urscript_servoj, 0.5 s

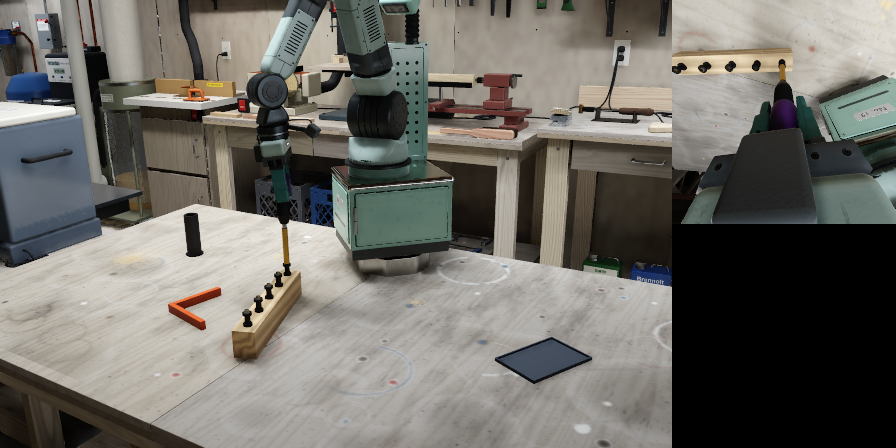R joints 40 13 -25 138 16 36 28, 147 -284 247, 3 10 -99, -96 28 0, 35. Camera 1541 -449 627, -93 19 -31, 21 98 -3
servoj([0.7024, 0.2306, -0.4343, 2.4010, 0.2785, 0.6271, 0.4862])
rq_move(161)

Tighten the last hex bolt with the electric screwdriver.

servoj([0.7088, 0.2361, -0.4293, 2.4050, 0.2905, 0.6214, 0.4738])
rq_move(255)
